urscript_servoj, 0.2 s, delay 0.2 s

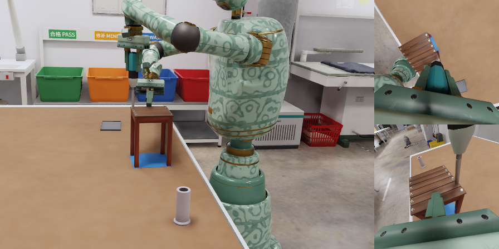R joints 83 29 -97 112 -126 25 7, 427 90 214, 15 86 -49, 99 -17 0, 0. L joints 106 28 -80 92 -128 130 72, 492 120 355, -1 -1 -100, 80 -60 0, 34. Torso joints 323. Base. Camera 620 1620 588, -21 -94 -28, -98 21 5
servoj([1.4486, 0.5096, -1.7009, 1.9575, -2.1920, 0.4358, 0.1248]) # right
rq_move(255) # right
servoj([1.8523, 0.4920, -1.3958, 1.6069, -2.2382, 2.2725, 1.2488]) # left
rq_move(176) # left
set_torso([0.323])
set_base([0.000, 0.000, 0.0000])

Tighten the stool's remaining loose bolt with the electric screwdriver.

servoj([1.4513, 0.5079, -1.7058, 1.9541, -2.1856, 0.4376, 0.1215]) # right
servoj([1.8504, 0.4948, -1.3932, 1.6152, -2.2403, 2.2691, 1.2554]) # left
rq_move(255) # left
